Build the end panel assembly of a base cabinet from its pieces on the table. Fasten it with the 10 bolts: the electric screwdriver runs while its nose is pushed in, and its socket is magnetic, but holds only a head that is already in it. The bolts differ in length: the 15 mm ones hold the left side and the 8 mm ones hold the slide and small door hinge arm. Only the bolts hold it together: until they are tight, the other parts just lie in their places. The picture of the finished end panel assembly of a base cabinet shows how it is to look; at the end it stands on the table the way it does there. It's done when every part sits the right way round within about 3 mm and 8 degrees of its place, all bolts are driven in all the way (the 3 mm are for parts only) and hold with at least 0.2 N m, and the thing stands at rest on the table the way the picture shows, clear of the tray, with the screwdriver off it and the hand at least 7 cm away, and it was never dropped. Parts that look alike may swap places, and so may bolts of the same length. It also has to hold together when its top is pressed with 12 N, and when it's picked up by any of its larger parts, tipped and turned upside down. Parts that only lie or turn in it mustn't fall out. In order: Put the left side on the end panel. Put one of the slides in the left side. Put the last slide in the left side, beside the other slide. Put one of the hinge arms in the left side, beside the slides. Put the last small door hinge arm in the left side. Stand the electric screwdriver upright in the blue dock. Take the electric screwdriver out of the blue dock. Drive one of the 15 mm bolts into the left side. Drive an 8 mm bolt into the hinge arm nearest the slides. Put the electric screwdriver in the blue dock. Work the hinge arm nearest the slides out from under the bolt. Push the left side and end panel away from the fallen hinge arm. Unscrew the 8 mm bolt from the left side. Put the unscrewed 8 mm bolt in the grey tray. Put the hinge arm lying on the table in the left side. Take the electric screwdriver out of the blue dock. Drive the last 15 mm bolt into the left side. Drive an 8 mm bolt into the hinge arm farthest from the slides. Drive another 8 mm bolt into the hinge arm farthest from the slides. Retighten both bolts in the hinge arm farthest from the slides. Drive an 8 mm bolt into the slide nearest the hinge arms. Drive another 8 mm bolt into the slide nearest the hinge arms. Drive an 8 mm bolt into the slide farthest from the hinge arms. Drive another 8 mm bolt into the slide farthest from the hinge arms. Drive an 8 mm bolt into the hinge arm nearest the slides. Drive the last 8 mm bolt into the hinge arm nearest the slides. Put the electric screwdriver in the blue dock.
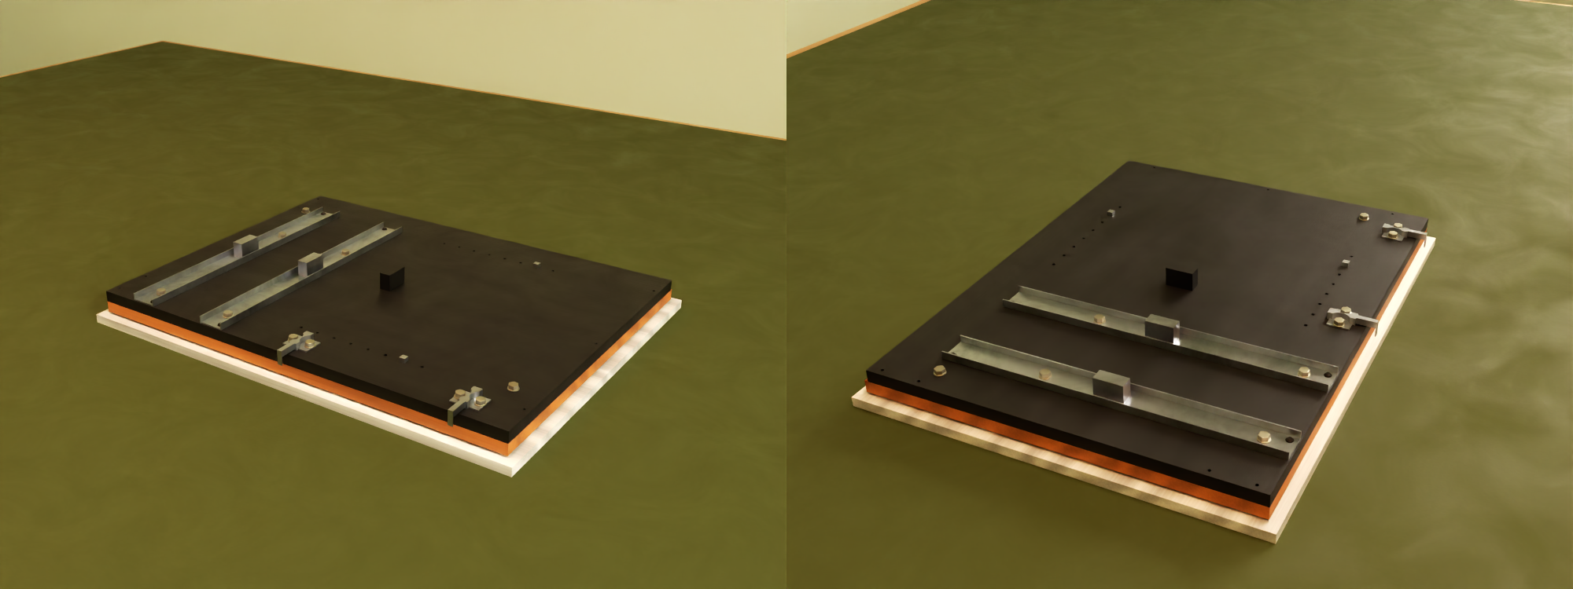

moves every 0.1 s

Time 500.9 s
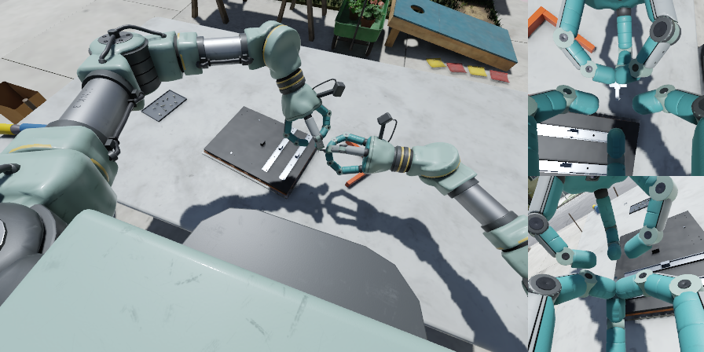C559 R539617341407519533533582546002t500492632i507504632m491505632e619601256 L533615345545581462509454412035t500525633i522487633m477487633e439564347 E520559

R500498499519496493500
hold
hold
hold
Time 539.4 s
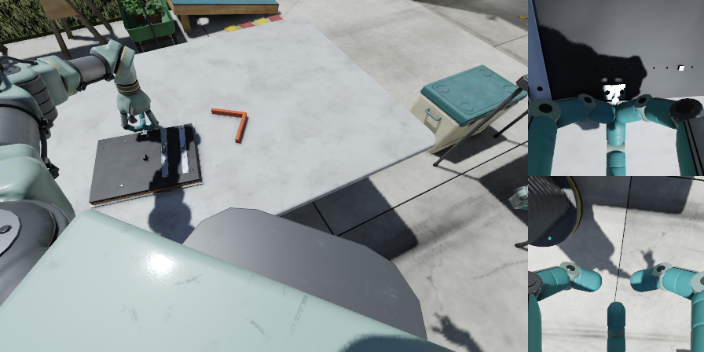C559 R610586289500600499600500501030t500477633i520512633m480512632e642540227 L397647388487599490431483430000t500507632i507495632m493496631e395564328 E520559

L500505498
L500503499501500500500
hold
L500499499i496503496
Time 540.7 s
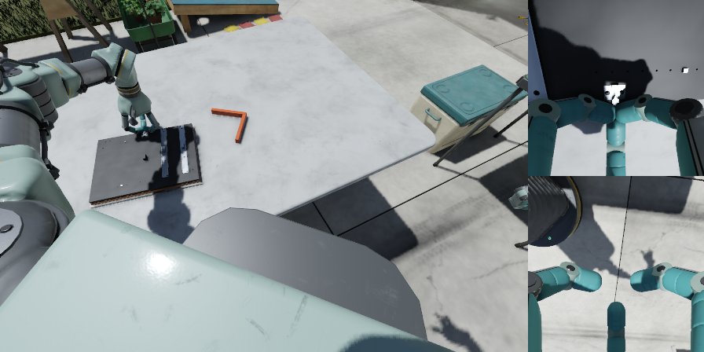C559 R610586289500600499600500501030t500477633i520512633m480512632e642540228 L397648388487599491430484430000t500508633i507495632m493496631e395565328 E520559

Lt500503500i502499500m498499500
Lt500503500i503498500
hold
hold
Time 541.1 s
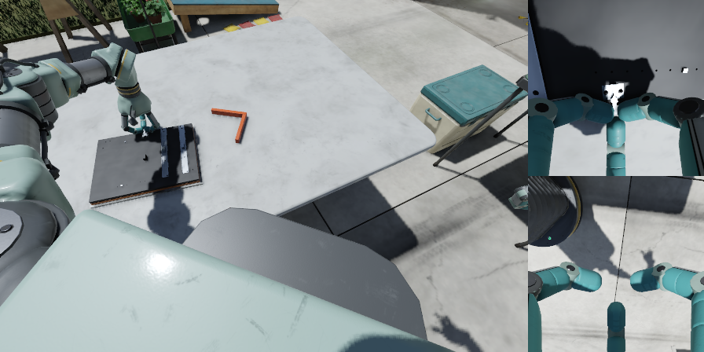C559 R610586289500600499600500501030t500477633i520512633m480512632e642540227 L397648388487599491430484430005t500511633i509494631m491495631e395565328 E520559

hold
L501498499i502499501
L501496499
L502492500t500506500i507496501m495497500
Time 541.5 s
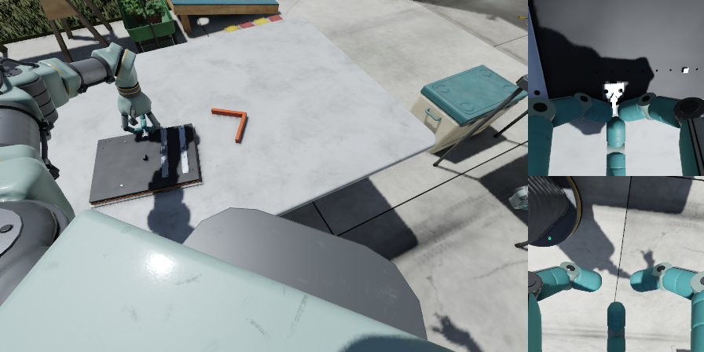C559 R610586289500600499600500501030t500477633i520512633m480512632e642540228 L398648388487599491430484430006t500511633i510493631m491495631e395565328 E520559

L502485500t500515500i516492501m487493501
L502480500t500518500i515492501m484491502
L503479500
L503482500
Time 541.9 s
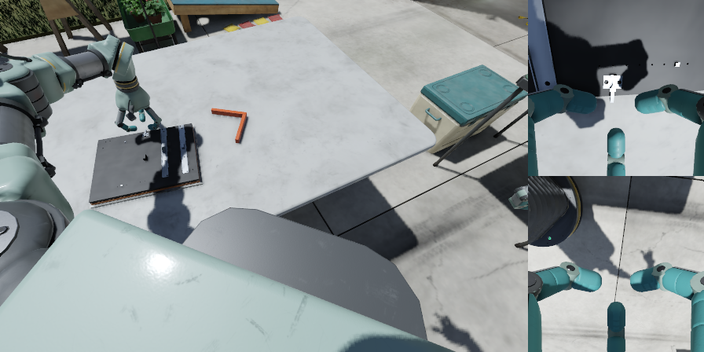C559 R610586289500600499600500501030t500477633i520512633m480512632e642540227 L398643389487599491430484430040t500529633i525485633m476487633e394562328 E520559

L502487500
Lt500501500m498499500
hold
hold
hold
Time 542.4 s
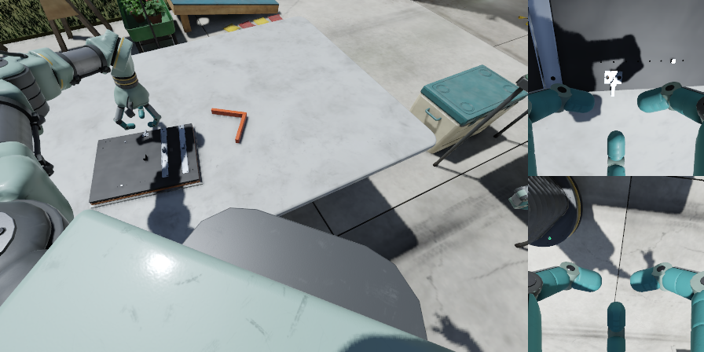C559 R610586289500600499600500501030t500477633i520512633m480512632e642540227 L399641389487599491430484430044t500530633i526485633m474485633e394561328 E520559

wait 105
L498498497500502500500
L495498494500504500500
L489496488499508499500
L483494482499513498500
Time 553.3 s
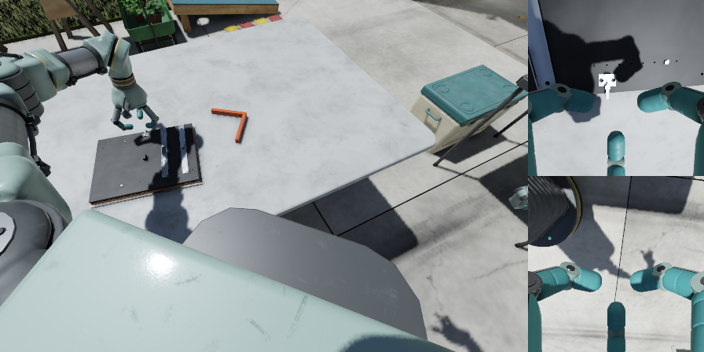C559 R610586289500600499600500501030t500477633i520512633m480512632e642540227 L397641387486599491427484433044t500530633i526485633m474485633e392561327 E520559

L474493474498519497500
L466492467498524496500
L458491459498530496500
L452491453497534495500
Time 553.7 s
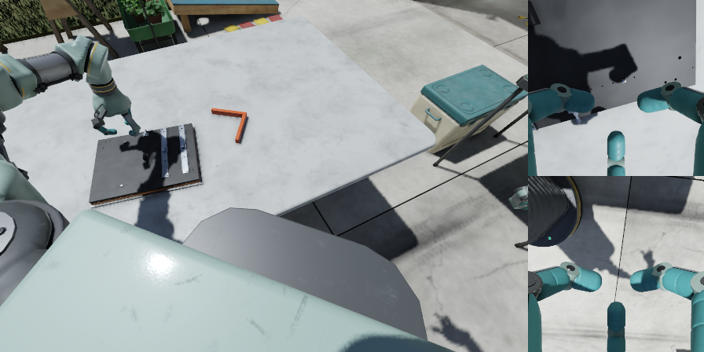C559 R610586289500600499600500501030t500477633i520512633m480512632e642540227 L387639378488599492412486454044t500530633i526485633m474485633e383558318 E520559

L448490449497537495500
L445490447497538495500
L444489446498539495500
L443489447498539495500
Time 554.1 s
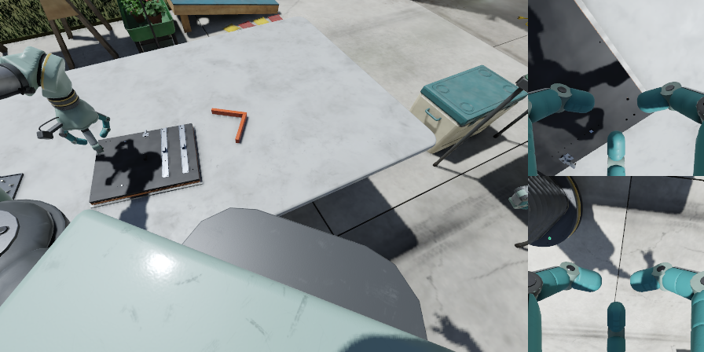C559 R610586289500600499600500501030t500477633i520512633m480512632e642540228 L370636363490599494401490492044t500530633i526485633m474485633e371553302 E520559

L443488448498539495500
L444488449498539495500
L445489448499539496500
L446490447499540496500
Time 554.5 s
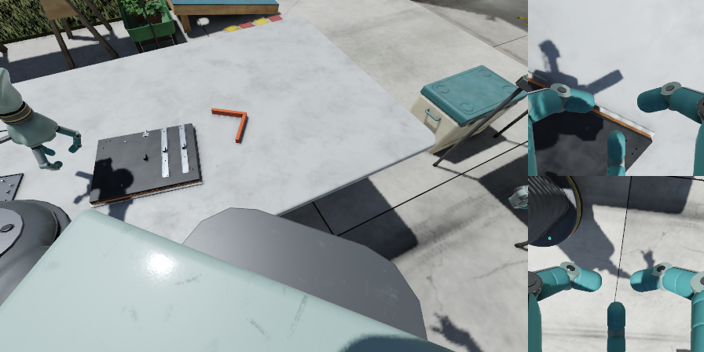C559 R611586289500600499600500501030t500477633i520512633m480512632e642540228 L353633348494600496406495532044t500530633i526485633m474485633e363548287 E520559

L446490446500540496500
L445489446500540496500e491488459
Re500497501 L445488446500540497500
L446486447500540497500e494492464
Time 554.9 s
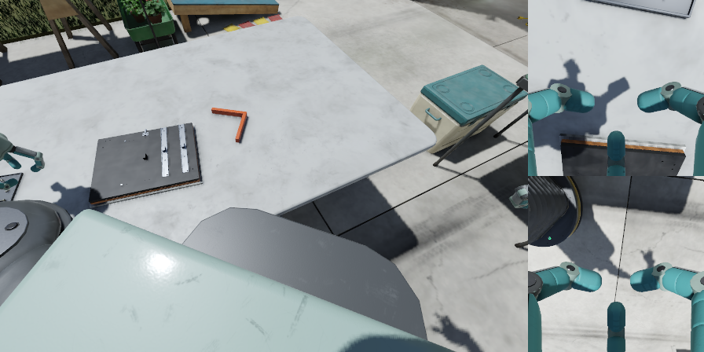C559 R611587289500600499600500501030t500477633i520512633m480512632e643541228 L337631331496600497426499568044t500530633i526485633m474485633e361544273 E520559

L449485449500538497500
L452488452501536497500
L458491456501532498500
L463492463501527498500
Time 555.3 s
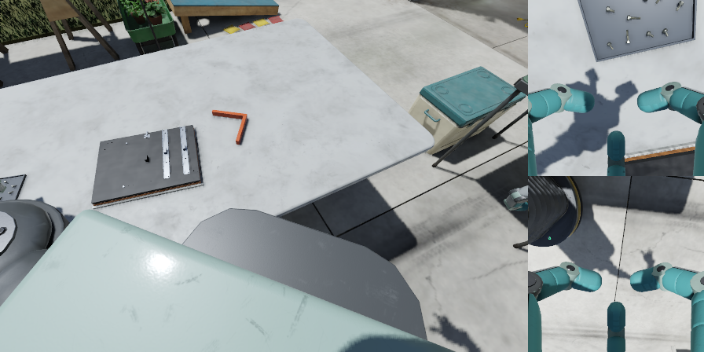C559 R612587289500600499600500501030t500477633i520512633m480512632e644540227 L323629316499600499456500590044t500530633i526485633m474485633e361543264 E520559

L472493471501521499500
L480494480500515499500
L488496487500509500500
L493497493500505500500
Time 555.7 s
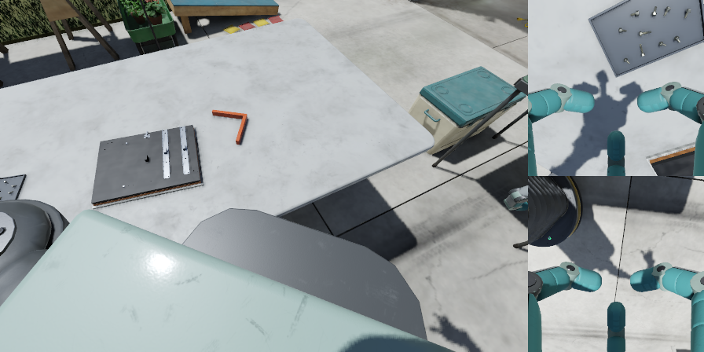C559 R612587289500600499600500501030t500477633i520512633m480512632e644540227 L317627310500600500470500595044t500530633i526485633m474485633e361543262 E520559

hold
hold
hold
L501498499
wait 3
B497503500
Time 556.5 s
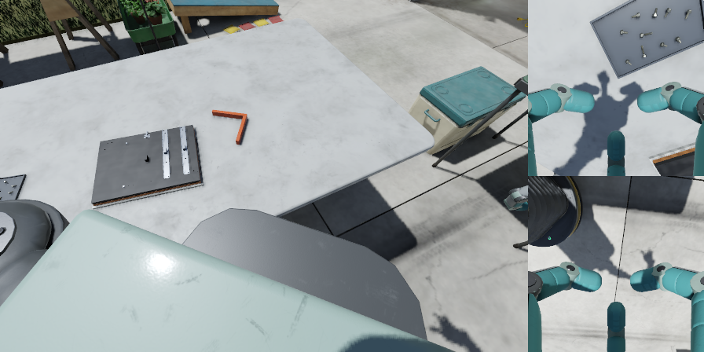C559 R612587289500600499600500501030t500477633i520512633m480512632e644540227 L316627310500600500472500596044t500530633i526485633m474485633e361543262 E520559

B490511501
B479522502
B469533503
B462540503
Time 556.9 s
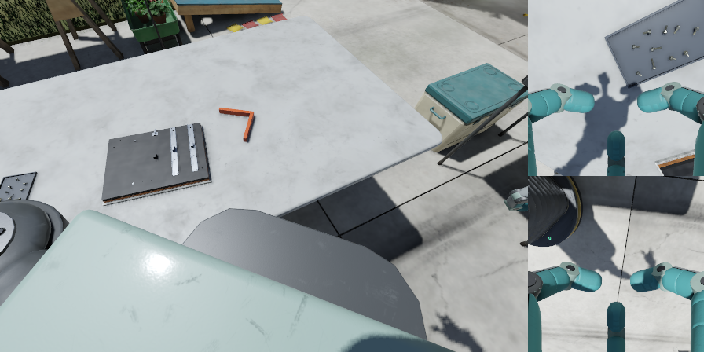C560 R606591283499600499600501503030t500477633i520512633m480512632e638543221 L310629298499600500470500595044t500530633i526485633m474485633e353545250 E520559

B459544503
B461542503
R503501501 B466536503
B475527502
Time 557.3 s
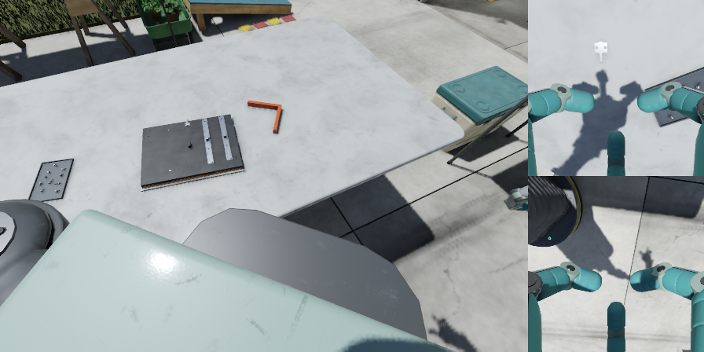C557 R613587292501600500600499504030t500477633i520512633m480512632e648540232 L317628306501600500469500595044t500530633i526485633m474485633e364543259 E520559

B486516501
hold
hold
hold
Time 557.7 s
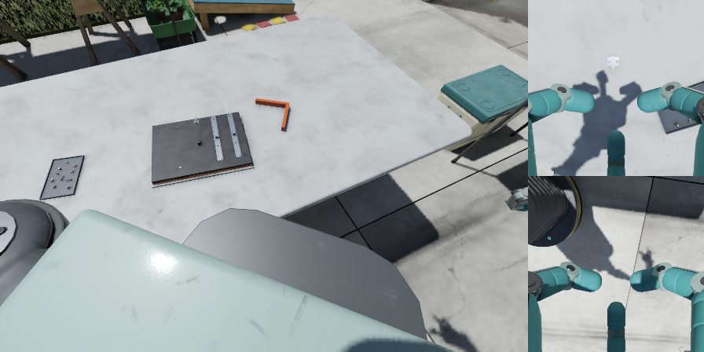C559 R613592285500600500600500500030t500477633i520512633m480512632e644544223 L317631309500600500473500596044t500530633i526485633m474485633e360546260 E520559

hold
hold
hold
hold
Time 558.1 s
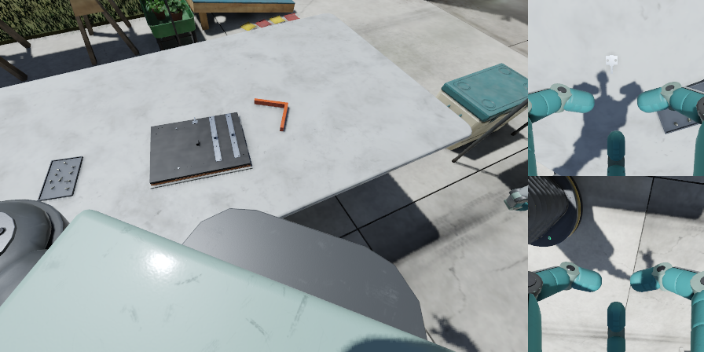C559 R611591284500600499600500501030t500477633i520512633m480512632e642544223 L315631309500600500472500596044t500530633i526485633m474485633e359547260 E520559

hold
hold
hold
hold
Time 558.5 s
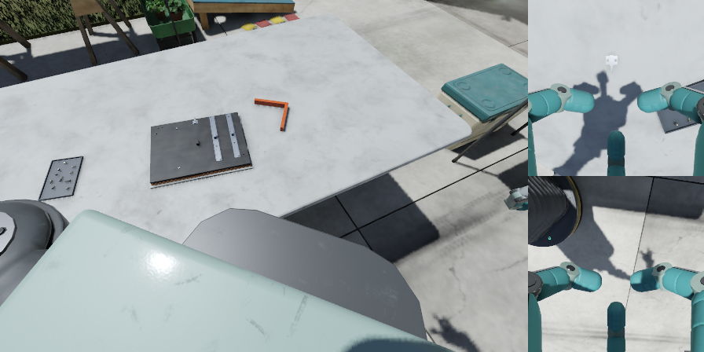C559 R611592285500600499600500500030t500477633i520512633m480512632e642544223 L315631309500600500473500596044t500530633i526485633m474485633e359547260 E520559

hold
hold
hold
hold
hold
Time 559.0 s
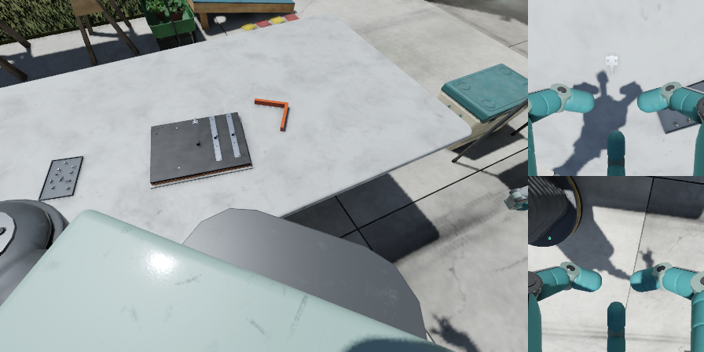C559 R611591285500600499600500500030t500477633i520512633m480512632e643544223 L315631309500600500473500596044t500530633i526485633m474485633e359547260 E520559

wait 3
E502500
E517500
E545500
E577500
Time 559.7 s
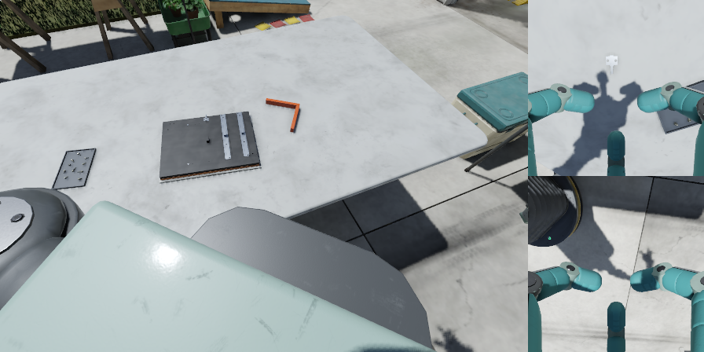C558 R611589282500600499600500495030t500477633i520512633m480512632e639541219 L317628323500600500478500598044t500530633i526485633m474485633e358544272 E525559

E599500
E600500
E580500
hold
